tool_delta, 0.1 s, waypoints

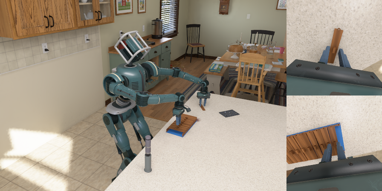R 260 895 1596, 1 100 -1, -53 0 -85, 17. L 547 956 2041, 0 100 0, -100 0 -6, 29. Base. Camera 985, 0 39 92, 100 0 0

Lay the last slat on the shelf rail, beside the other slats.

R500500500500500500500 L500500509500500500500 B500500500
